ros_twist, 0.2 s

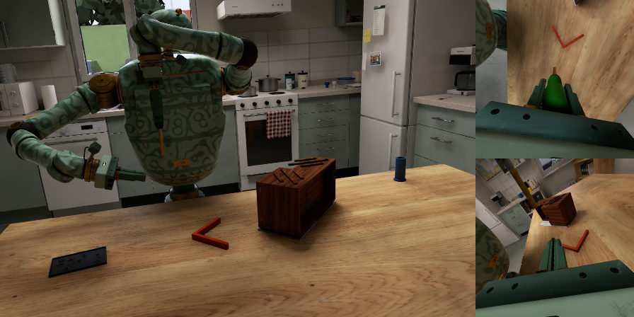R 441 -126 212, 0 96 -28, 97 -6 -22, 2. L 435 -56 399, 0 0 -100, 100 0 0, 35. Base. Camera 1479 -29 538, -94 18 -28, 20 98 -7

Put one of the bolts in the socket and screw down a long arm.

right_twist: {linear: {x: -0.025, y: 0.089, z: 0.061}, angular: {x: 0.44, y: -0.52, z: 0.11}}
right_gripper: {position: 0.000}
left_twist: {linear: {x: 0.000, y: 0.000, z: 0.000}, angular: {x: 0.00, y: 0.00, z: 0.00}}
left_gripper: {position: 0.025}
cmd_vel: {linear: {x: 0.000, y: 0.000}, angular: {z: 0.00}}
